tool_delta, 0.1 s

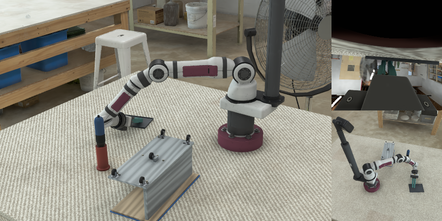R -141 870 1856, 47 39 79, -86 0 51, 6. Camera 887, -1 41 91, 100 3 0

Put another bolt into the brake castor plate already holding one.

R491499493500501502497
